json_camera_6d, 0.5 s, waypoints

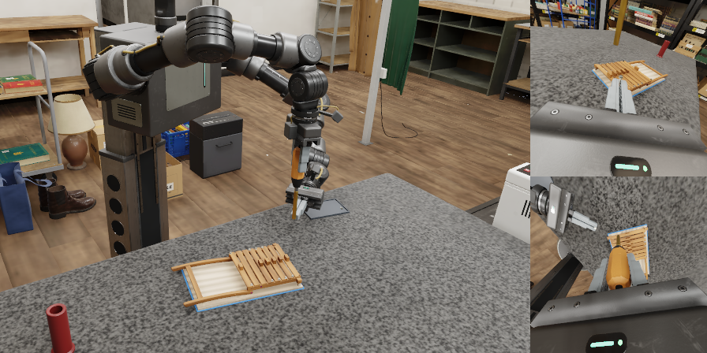R 87 -31 1265, -8 90 43, 36 42 -83, 31. L 89 112 1431, -35 54 -77, -94 -20 29, 2. Base. Camera 829, 5 -90 -44
{"right": {"position": [0.087, -0.031, 1.265], "rotation": [0.929, -0.090, 0.359, 0.362, 0.423, -0.831], "gripper": 0.031}, "left": {"position": [0.089, 0.112, 1.431], "rotation": [-0.002, -0.821, -0.571, -0.938, -0.197, 0.286], "gripper": 0.002}, "base": [0.000, 0.000, 0.000]}

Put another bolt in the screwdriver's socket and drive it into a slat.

{"right": {"position": [0.094, -0.057, 1.333], "rotation": [0.931, -0.088, 0.355, 0.358, 0.423, -0.832], "gripper": 0.000}, "left": {"position": [0.089, 0.112, 1.431], "rotation": [-0.009, -0.814, -0.581, -0.936, -0.198, 0.292], "gripper": 0.004}, "base": [0.000, 0.000, 0.000]}
